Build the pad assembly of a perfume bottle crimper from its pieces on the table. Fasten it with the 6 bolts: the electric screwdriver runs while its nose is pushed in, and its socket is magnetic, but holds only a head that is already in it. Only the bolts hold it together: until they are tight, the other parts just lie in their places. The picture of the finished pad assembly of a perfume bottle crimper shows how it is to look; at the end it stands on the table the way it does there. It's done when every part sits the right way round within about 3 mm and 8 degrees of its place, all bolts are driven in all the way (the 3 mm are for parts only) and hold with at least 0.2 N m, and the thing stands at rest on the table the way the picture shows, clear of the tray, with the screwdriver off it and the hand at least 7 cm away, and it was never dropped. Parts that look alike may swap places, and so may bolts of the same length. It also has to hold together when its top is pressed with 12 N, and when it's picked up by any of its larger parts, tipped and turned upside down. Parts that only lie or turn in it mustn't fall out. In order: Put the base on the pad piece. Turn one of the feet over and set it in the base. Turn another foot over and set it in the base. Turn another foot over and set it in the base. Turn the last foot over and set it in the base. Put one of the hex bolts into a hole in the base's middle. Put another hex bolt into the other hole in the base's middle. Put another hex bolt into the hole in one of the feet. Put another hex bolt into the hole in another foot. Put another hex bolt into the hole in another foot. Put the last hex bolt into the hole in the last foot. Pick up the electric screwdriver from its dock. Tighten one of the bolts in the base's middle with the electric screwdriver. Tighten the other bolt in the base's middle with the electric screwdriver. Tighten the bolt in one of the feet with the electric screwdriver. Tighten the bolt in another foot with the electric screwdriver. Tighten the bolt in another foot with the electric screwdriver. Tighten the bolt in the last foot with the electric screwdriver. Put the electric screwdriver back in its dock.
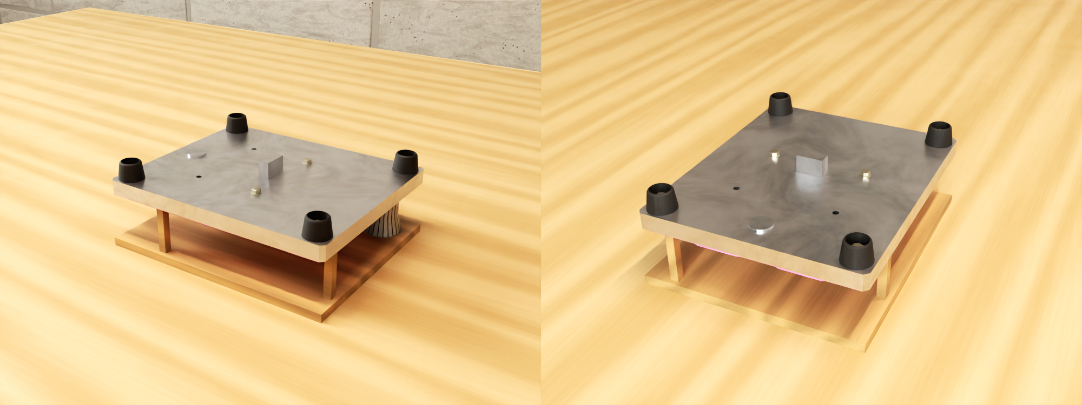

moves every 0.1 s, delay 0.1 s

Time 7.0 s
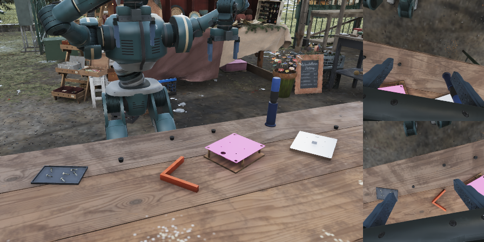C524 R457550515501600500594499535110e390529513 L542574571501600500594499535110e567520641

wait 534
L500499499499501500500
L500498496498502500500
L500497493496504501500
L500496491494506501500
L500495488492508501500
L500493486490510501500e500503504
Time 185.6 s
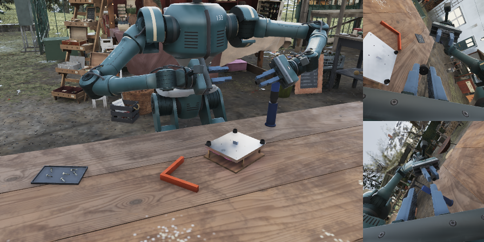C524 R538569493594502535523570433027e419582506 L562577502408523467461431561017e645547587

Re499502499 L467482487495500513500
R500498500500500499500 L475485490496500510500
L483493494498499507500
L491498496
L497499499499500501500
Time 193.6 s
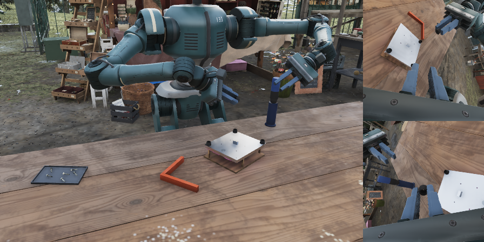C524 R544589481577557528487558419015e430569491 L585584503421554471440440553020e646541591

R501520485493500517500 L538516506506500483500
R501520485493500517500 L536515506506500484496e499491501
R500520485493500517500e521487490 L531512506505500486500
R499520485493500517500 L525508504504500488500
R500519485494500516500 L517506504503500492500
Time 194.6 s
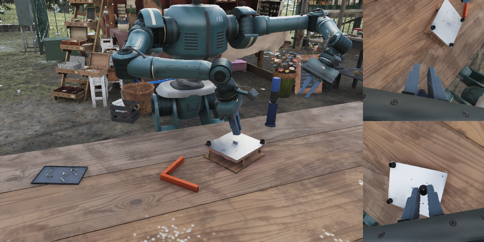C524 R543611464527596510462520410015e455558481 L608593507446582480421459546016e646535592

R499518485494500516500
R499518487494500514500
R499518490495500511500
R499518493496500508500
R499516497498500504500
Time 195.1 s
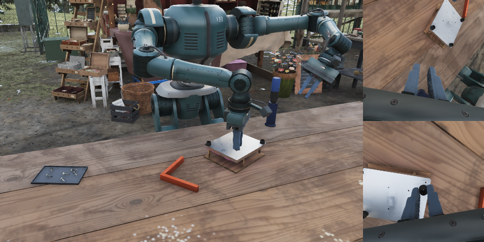C524 R543621457501600500459501409015e470556481 L608593507446582480421459546016e646535592

R500513500
hold
R500502500
hold
hold
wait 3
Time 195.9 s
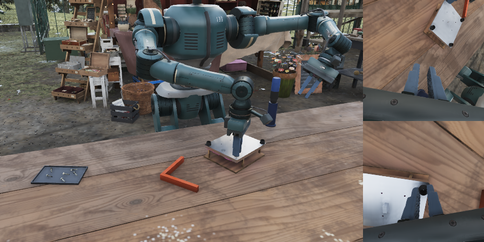C524 R543625457499600499459499409015e472558482 L608593507446582480421459546016e646535592

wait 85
R500502499
R500506499501500500500
R500507499
R499505499500500500514
R499502500500500500513
hold
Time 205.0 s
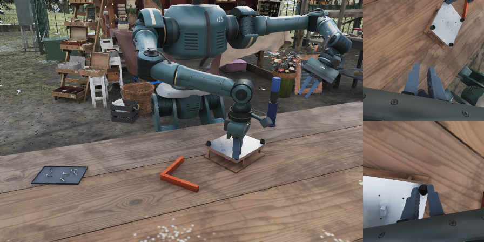C524 R543627456499600500459499409021e473560482 L608593507446582480421459546016e646535592

hold
hold
R500492500
R498482500
R484481499500502500500
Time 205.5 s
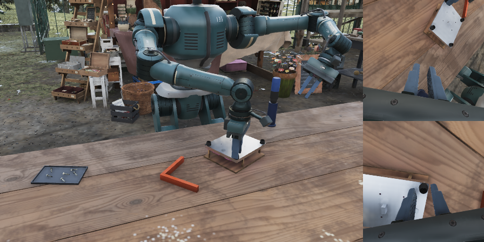C524 R542625457499600500459500409028e473559482 L608593507446582480421459546016e646535592

R467486499500505500503
R456493498500507500500
R452498498500507500494
R450502499500507501500
R449503499501508501492
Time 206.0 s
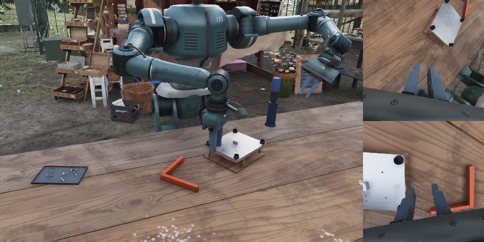C524 R522620456499600499450499414026e454556481 L608593507446582480421459546016e646535592

R449503498501508500500
R449502497500508500500
R449502497500507500500
R451502497500507500500
R450502497500507501500
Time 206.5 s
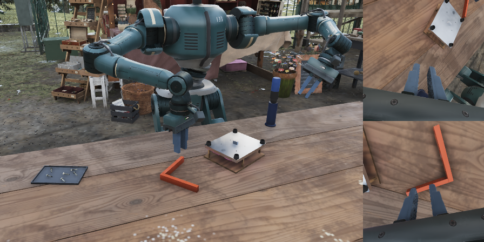C524 R494621455499600500438499422023e430555487 L608593507446582480421459546016e646535592

R450503498500507501497
R450503498501508500500e468493521
R449502498501508500500 Le500503500
R449502498500507500500
R450503500500507500500e474493524
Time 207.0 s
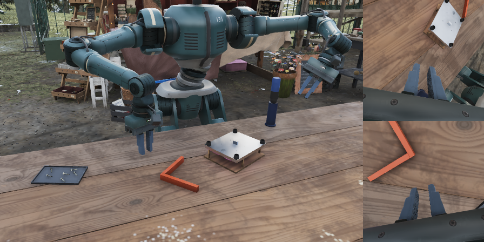C524 R467623454499600500427499431020e411552499 L608593507446582480421459546016e646536592

R448502500500508501500
R448503500500508501496
R448504499500507500500
R448503497500507500500
R448502497500508500500
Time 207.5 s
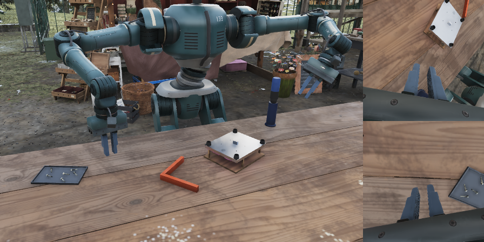C524 R439624454499600500418499442016e398549512 L608593507446582480421459546016e646535592

R449501497500508500500
R450502498500507500500
R449503498500507501497
R448503497499507501500
R449503496499507500500
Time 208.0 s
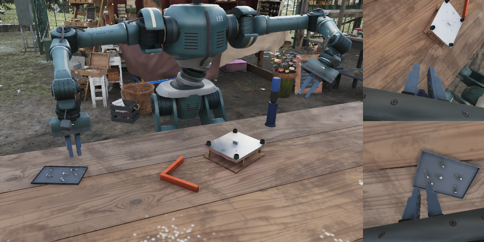C524 R411625452499600500411499454013e393547521 L608593507446582480421459546016e646535592

R458508497500506500500
R468514497500505500500
R480520499500503501500
R490523500
R496522501
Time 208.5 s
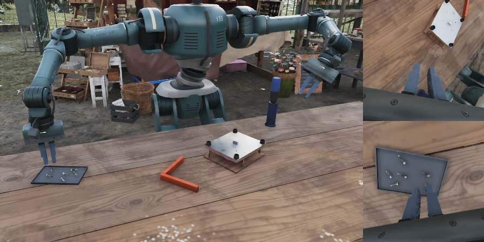C524 R393633451499600500407499462013e393548521 L608593507446582480421459546016e646535592

R499517501500501500500
R501509500
R500503500
hold
hold
hold
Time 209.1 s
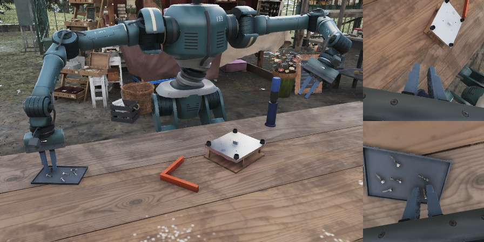C524 R392639452499600500407499463013e394550519 L608593507446582480421459546016e646535592

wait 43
R500502500500499500500
R500504500
R500505500
R501505500
R501504500
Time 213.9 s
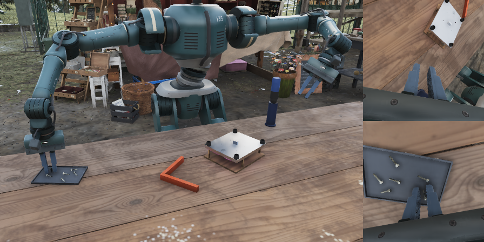C524 R392640452499600500407499462013e394550519 L608593507446582480421459546016e646535592

hold
hold
R500500500500500500487
hold
hold
hold
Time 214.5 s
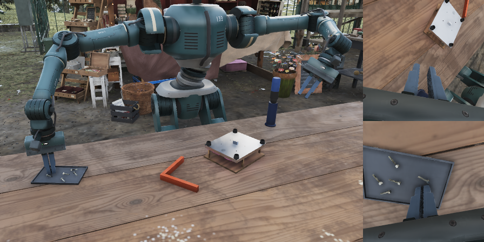C524 R392641452499600500407499462002e394551518 L608593507446582480421459546016e646535592

hold
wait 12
R500497500 L497500499
R500487500 L488501495
R502475500 L476501491
R510465501502503499500 L464501487
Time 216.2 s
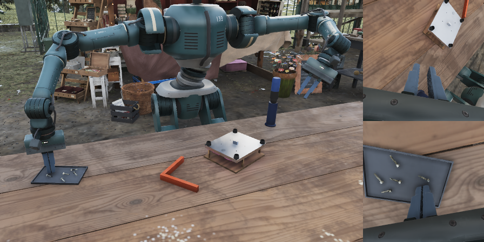C524 R392639452499600500407499462001e394550519 L606593506446582480421459546016e646535591

R520463504505507498500 L456501484
R533472507507511497500 L452500482
R543483510509514496500 L451500481
R548490510510516496500 L451500481
R550493511510516496500 L450500482e484489461
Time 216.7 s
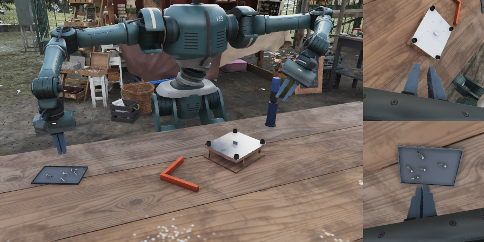C524 R406623455503600509403505477001e392547521 L582594497446582481421459546016e643532576

R550493511509516496500 L450500482
R549492511509516496500e506500489 L451500482
R549492510509516496500 L451500481
R548492509509516496500 L452501481
R548492510510516495500 L452501482
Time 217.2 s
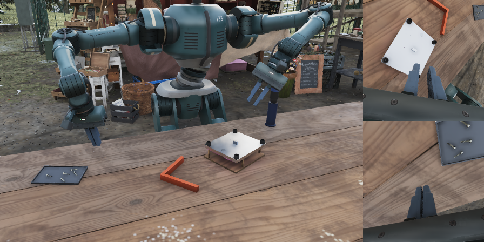C524 R433619460515596523401514509001e396548515 L555594488446582481421459546016e632527554

R548492511510516495500 L455500483
R549492511509516496500 L461500485
R548493511509516496500e508500489 L469500488499501500500
R549492511509516496500 L478500491e481496486
R550490510509517496500 L486500494500500500500
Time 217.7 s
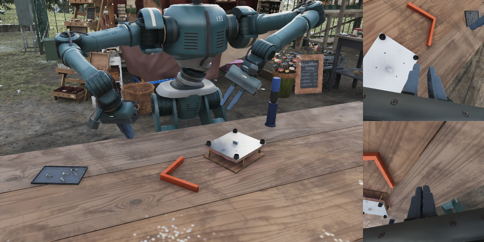C524 R462614466533589533411517543001e401549508 L531594479445582481422459547016e614525536

R550490509509517496500
R549490508509516495500 L499500500
R550491508509516495500
R549493508509516496500
R550493508509516496500
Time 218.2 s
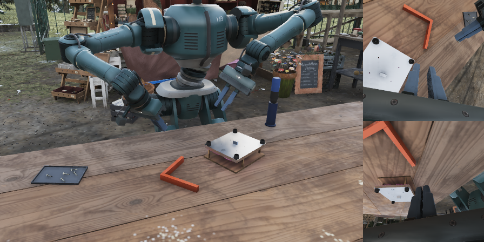C524 R486609470548581535428514568001e406551503 L529594478445582481422459547016e612524535

R548492508509516496500
R547492507509516496500e514502488
R545492507509515495500
R539493506507513496500
R532495506506511497500
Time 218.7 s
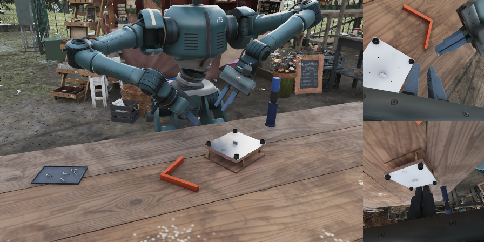C524 R513605474564571531452504588001e414553496 L529594478445582481422459547016e612525536

R523496504504508498500
R514497502503505499500
hold
R501500500
hold
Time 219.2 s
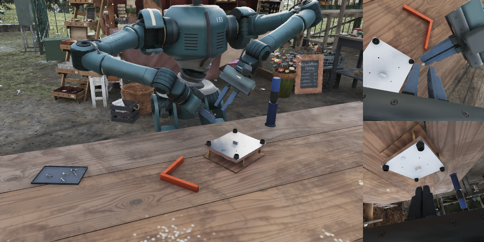C524 R524603476570566528464499593001e418554493 L529594478445582481422459547016e613524536

hold
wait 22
L498503499
L495509497500501502500
L493513496501501503500
L492512497
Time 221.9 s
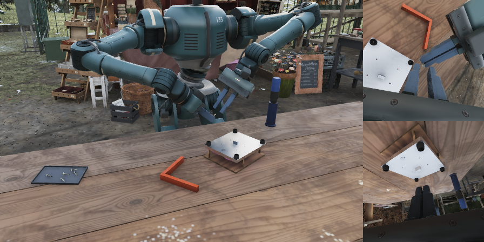C524 R524603476569566528464499593001e418554493 L527597477444581482423457547016e612526535

L493508499
L497504499
hold
hold
L500500500500500500484
hold
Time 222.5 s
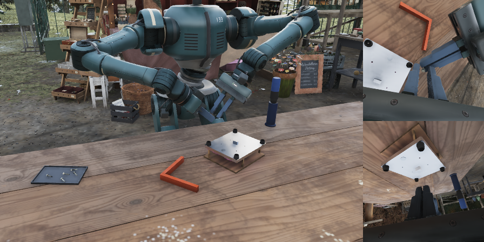C524 R524603476569566528464499593001e418554493 L525600476443580482423456547016e610529533

hold
hold
hold
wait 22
R500500500500500500514
hold
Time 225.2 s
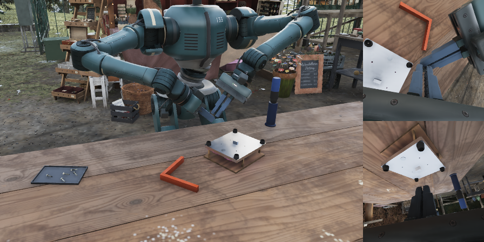C524 R524603476569566528464499593001e418554493 L525600476443580482423456547006e610529533

hold
hold
R497502499 L502498501
R488506496499499500500 L508492504500501498500
R478508493497497500500 L513491506500503495500
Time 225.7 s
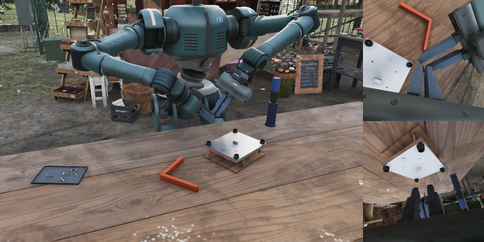C524 R521605475569567528463500593015e417555494 L527598477444581482423457547006e611528534

R471508492494493500500 L513502507501506491500
R469508492491488501500 L511514508502509487500
R469507493489486501500 L511519508502510485500
R470506494488486501500 L511519508502510484500
R471505493488486501500 L511519509502510484500
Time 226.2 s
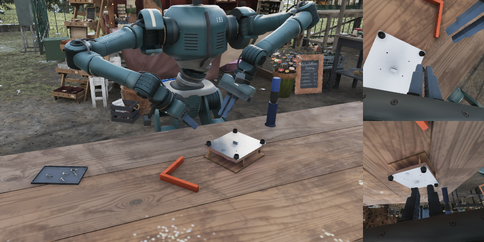C524 R507608472563571529447512584015e412555498 L532603481459591491423472557006e609525533

R471505492489485501500 L511519509502510484500
R471505493489485502500 L512518509502510485500
R470505493488486502500 L512517508502510485500
R470505493488486501500 L511516508501509485500
R470506493489486501500 L510516507501508486500
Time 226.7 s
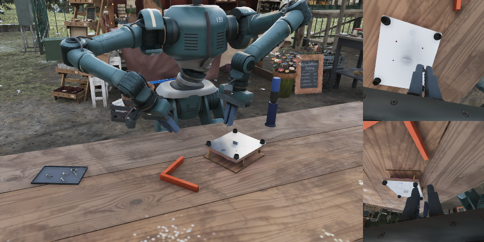C524 R489611468553580528425529560015e406553503 L539614486489599499431493572006e597523528

R470506493489486501500 L508518506501506490500
R470506493488486501500 L505519504501504494500
R471506493488486501500 L503516502e492505496
R472506492489486501500e493494507 L500511500
R471505491489486502500
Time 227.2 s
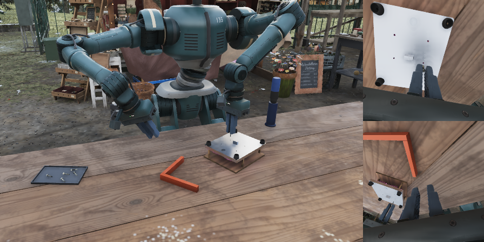C524 R474614464545586524413536533015e402552508 L542622488500600501435499576006e592525525

R471504491489485502500 L500501500500500500500
R471505492489485501500
R471505492489485501500
R470504492490485502500
R470504493492484502500
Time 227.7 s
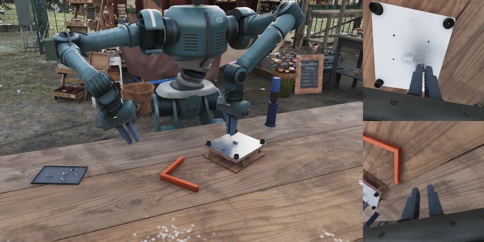C524 R459617460537591517407538500015e398550512 L542623488500600501435499576006e592525525

R470505493494483503500
R470506493494483504500
R469505494494483504500
R469504495495483503503
R469505494495483503500
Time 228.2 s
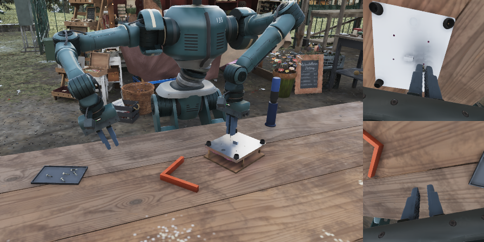C524 R440619456525595516412530464016e396549515 L542623488500600501435499576006e592525525

R470505493495483504500
R471505493495483504496
R471504493495483504495
R470505492494482504500
R470505492494482504500
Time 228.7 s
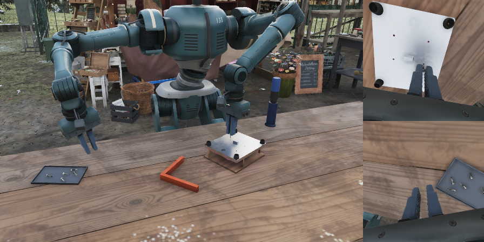C524 R425622453515598513425520437013e396549515 L542623488500600501435499576006e592525525

R470505493495483503500
R470504493495483503500
R471504491494483504500
R471504491494483504500
R471504492495483504500
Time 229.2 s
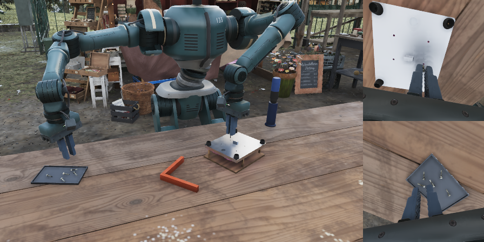C524 R408624448504600506451507413013e395549517 L542623488500600501435499576006e592525525

R473507493495484503503
R476513493496486503500
R482518495497490502497
R490524497498494501500
R495524498499497501500e505503493
